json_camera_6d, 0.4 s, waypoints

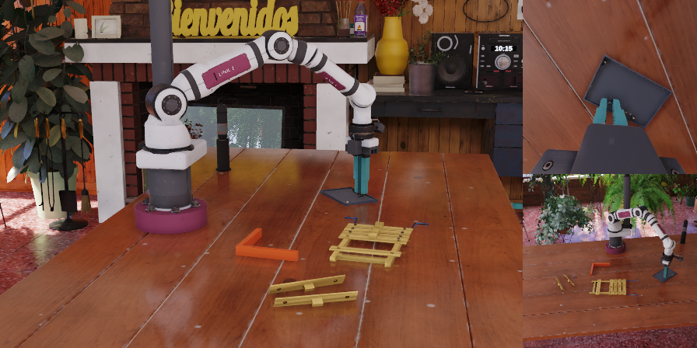R 264 38 1956, 2 97 23, -69 -15 71, 10. Camera 514, -1 -97 -23
{"arm": {"position": [0.264, 0.038, 1.956], "rotation": [-0.723, 0.170, -0.670, -0.691, -0.153, 0.706], "gripper": 0.010}}

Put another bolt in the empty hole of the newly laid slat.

{"arm": {"position": [0.264, 0.040, 1.954], "rotation": [-0.723, 0.172, -0.669, -0.690, -0.154, 0.707], "gripper": 0.010}}
